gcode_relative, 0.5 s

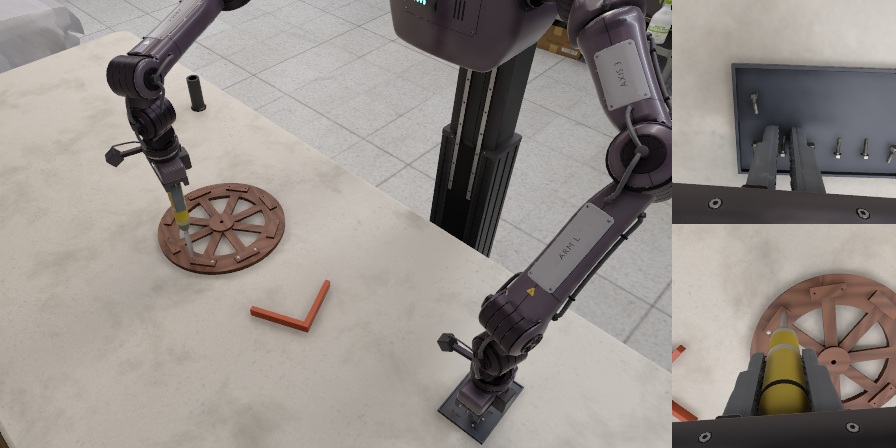R 586 -279 962, -1 0 -100, -24 -97 0, 29. L 433 399 775, 0 1 -100, -100 0 0, 9. Base. Camera 950 569 1739, -50 -51 -70, -71 70 -1

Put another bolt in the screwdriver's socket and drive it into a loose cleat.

T1 G91 G1 X0.3 Y-0.3 Z-0.3 A0.0 B0.0 C0.0 S0.1
T2 G91 G1 X0.3 Y-0.3 Z-0.1 A0.0 B0.0 C0.0 S9.7
